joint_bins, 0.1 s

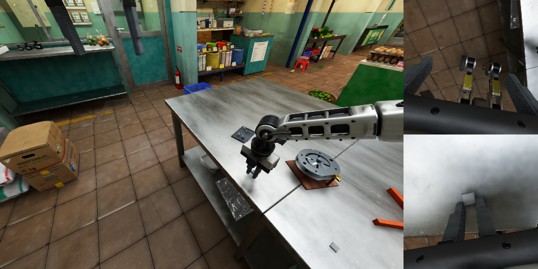R joints 95 38 -120 97 -89 62 109, 449 -189 25, 0 0 -100, -78 -62 0, 17. L joints 125 31 -91 71 -65 115 -134, 459 188 429, 0 0 -100, -1 -100 0, 110. Torso joints 360. Base. Head 0 40. Camera 125 0 483, 77 0 -64, 0 -100 0

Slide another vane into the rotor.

135 129 128 130 133 132 126 28 127 129 128 130 128 127 129 255 130 128 128 128 128 128
